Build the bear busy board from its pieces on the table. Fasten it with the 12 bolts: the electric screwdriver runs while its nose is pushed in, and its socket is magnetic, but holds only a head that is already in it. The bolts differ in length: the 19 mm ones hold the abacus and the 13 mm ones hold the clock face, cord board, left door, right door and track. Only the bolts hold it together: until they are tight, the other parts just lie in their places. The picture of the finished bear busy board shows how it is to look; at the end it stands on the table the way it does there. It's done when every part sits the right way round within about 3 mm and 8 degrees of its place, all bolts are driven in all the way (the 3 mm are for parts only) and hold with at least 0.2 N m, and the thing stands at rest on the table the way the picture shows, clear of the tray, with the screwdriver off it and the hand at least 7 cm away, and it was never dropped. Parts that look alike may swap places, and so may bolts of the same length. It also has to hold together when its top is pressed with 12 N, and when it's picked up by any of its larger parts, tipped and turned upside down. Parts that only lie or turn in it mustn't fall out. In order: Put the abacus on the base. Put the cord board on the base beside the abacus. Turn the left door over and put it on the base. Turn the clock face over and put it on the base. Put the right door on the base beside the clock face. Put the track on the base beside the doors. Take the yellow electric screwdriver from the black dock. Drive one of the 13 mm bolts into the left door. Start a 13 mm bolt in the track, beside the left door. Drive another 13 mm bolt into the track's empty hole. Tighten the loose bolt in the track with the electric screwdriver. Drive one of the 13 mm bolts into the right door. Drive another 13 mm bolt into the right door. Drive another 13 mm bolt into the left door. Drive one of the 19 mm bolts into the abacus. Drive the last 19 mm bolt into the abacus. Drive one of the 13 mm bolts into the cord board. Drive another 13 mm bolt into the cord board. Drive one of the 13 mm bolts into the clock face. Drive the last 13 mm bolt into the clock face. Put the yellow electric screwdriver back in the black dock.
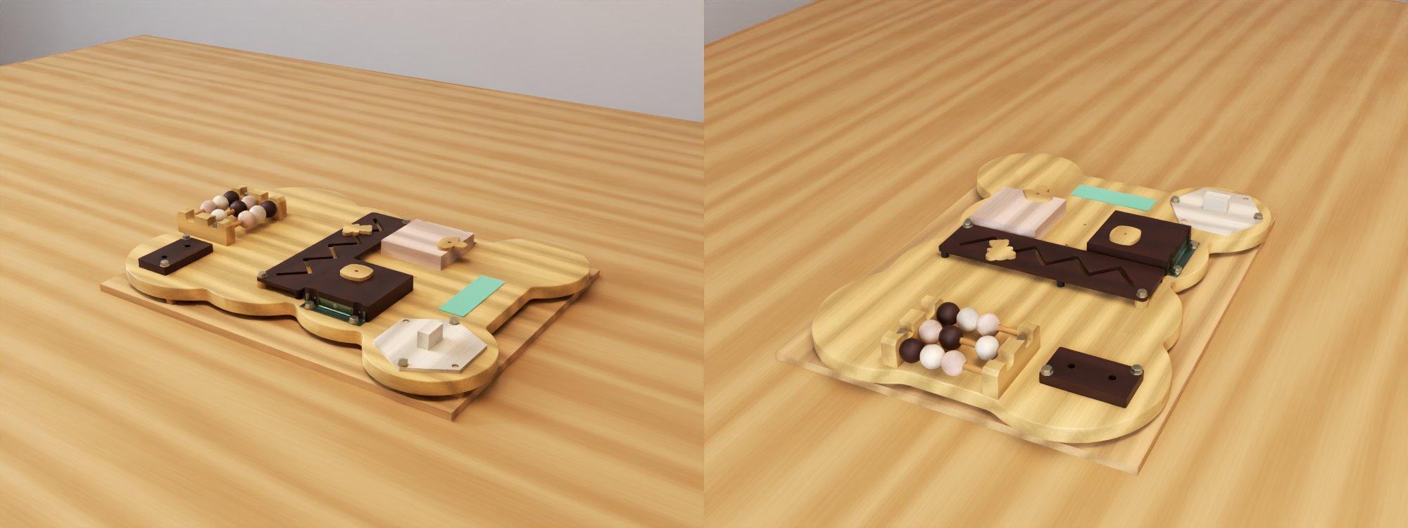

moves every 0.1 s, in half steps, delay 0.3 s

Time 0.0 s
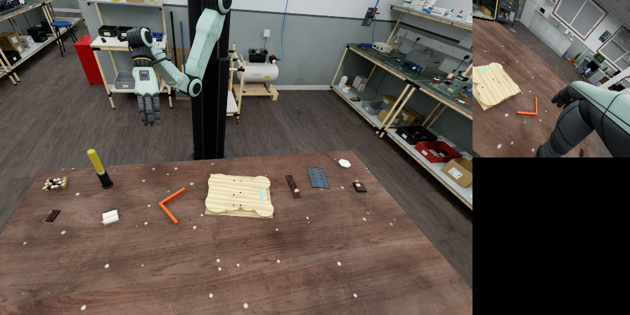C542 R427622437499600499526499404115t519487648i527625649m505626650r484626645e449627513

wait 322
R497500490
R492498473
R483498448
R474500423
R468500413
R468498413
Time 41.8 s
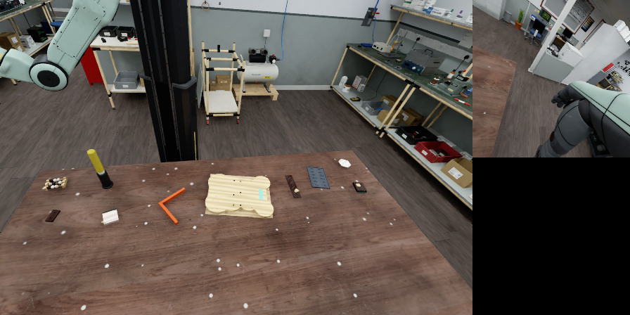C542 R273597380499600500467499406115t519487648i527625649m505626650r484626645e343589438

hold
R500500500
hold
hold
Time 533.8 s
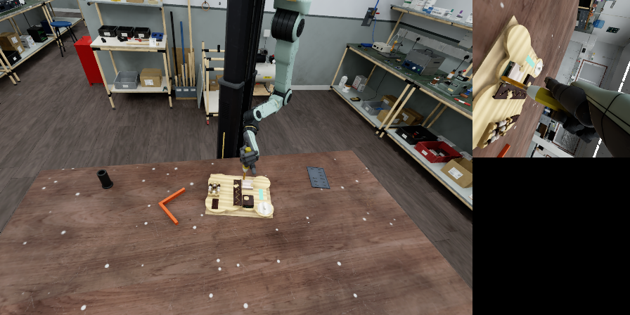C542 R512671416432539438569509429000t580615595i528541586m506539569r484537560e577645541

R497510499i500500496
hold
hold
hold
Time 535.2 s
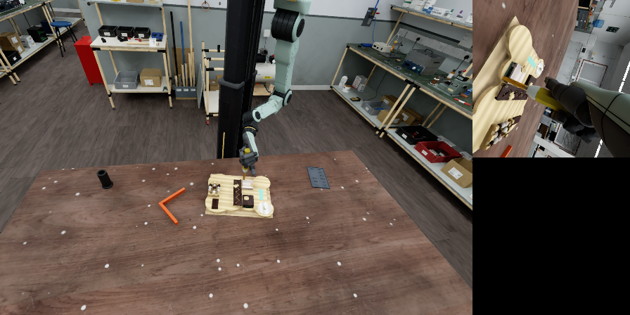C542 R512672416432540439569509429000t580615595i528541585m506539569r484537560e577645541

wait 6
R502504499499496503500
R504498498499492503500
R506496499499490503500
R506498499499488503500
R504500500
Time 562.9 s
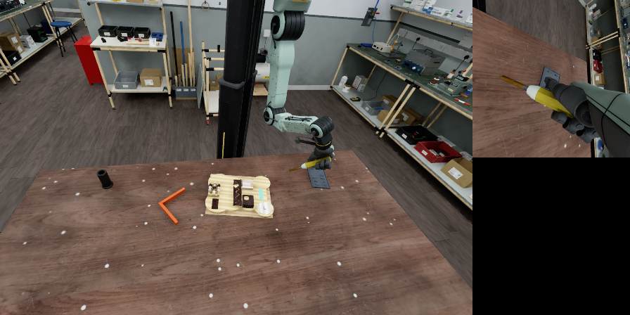C542 R606677414510582444558541570000t580615595i528541585m506539569r484537560e561651496

R411462455491518484500
R411466455491516484500
R413472454491514484500
R409478459489510483500
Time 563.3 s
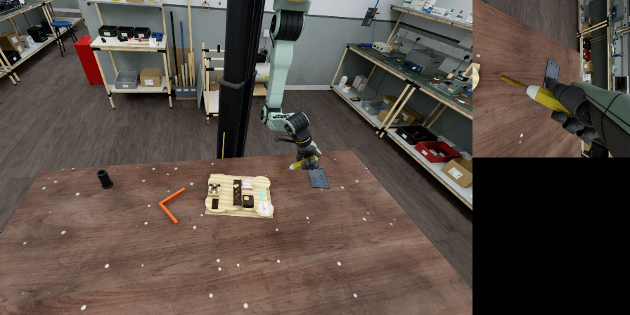C542 R586668404514576437572536559000t580615595i528541585m506539569r484537560e557651495

R404482462489508483500
R404488462488506482500
R407490460486504483500
R407492460486504483500
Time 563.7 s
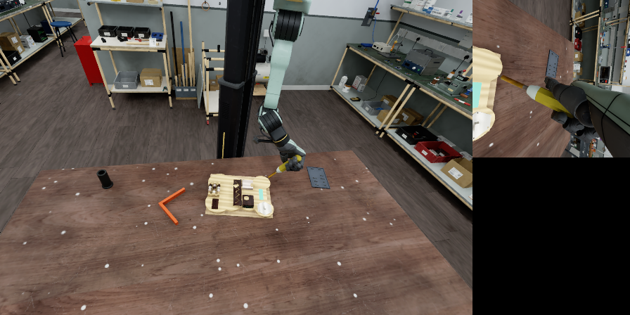C542 R565663394519568429581529551000t580615595i528541585m507539569r484537560e551650491

R405492461486506483500
R404490462486506483500
R404486462488504482500
R405486461488504482500
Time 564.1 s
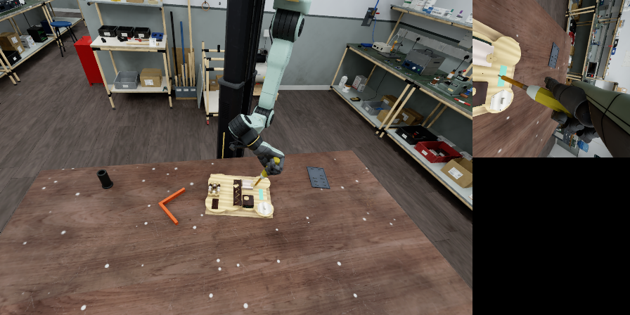C542 R544661385527556422587522545000t580615595i528541585m507539569r484537560e542648485

R409488463488504482500
R430500472491504487500
R456516483493504492500
R482528492
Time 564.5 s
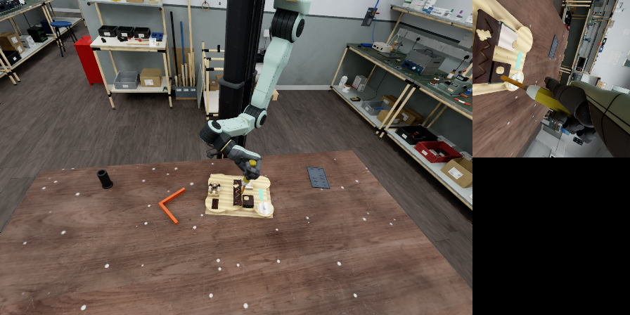C542 R523658376533542416590512541000t580615595i528541585m507539569r484537560e529642476

R496530497
R502520499
hold
hold
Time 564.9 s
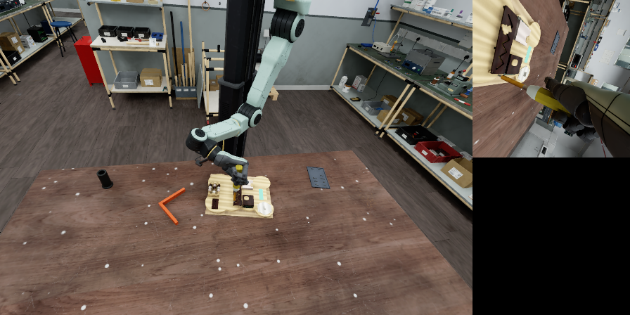C542 R517663373534538414591510540000t580615595i528541585m507539569r484537560e526640474

hold
hold
hold
hold
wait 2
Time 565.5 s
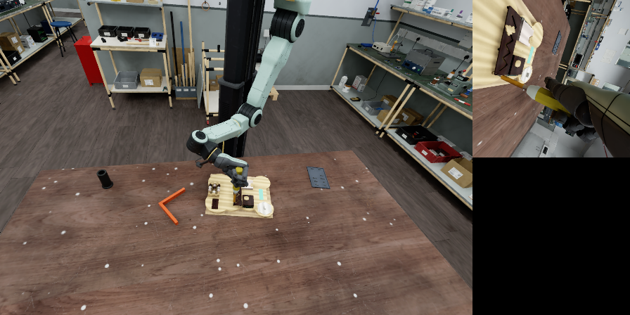C542 R517664373533538414591510539000t580615595i528541585m507539569r484537560e526641475

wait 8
R502502499
R504508500
R504510500
R503508501
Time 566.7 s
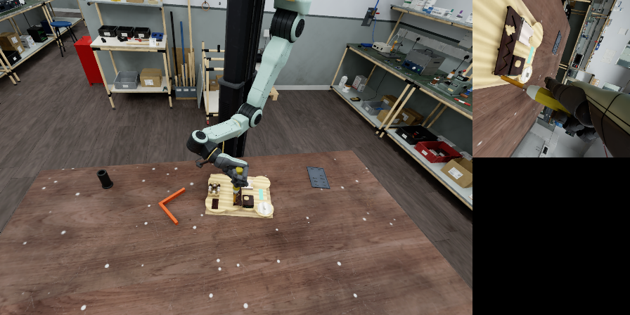C542 R517664373533538414591510539000t580615595i528541585m507539569r484537560e526641475

R500504500
R500504500
hold
hold
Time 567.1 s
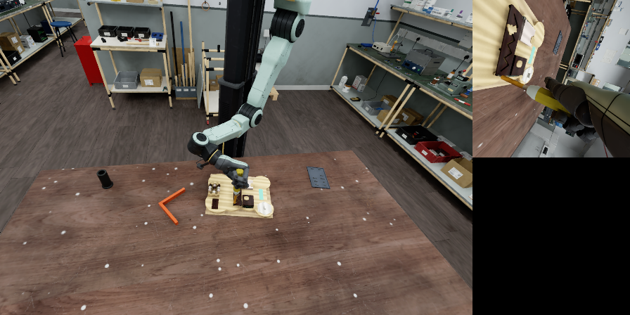C542 R518666373533538414591510540000t580615595i528541585m507539569r484537560e526641475

R501502502
R500502504
R498504505
R498504505
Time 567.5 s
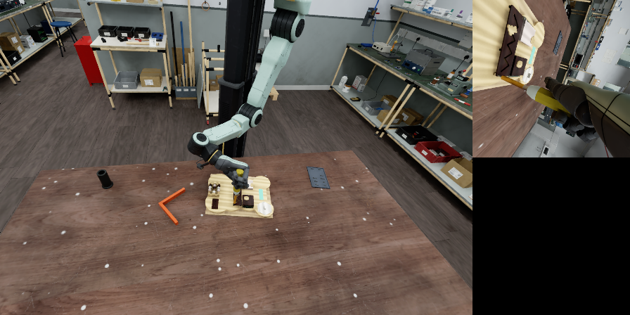C542 R518666373533539414591511540000t580615595i528541585m506539569r484537560e526641475

hold
R500504500
R499504498
R499504498
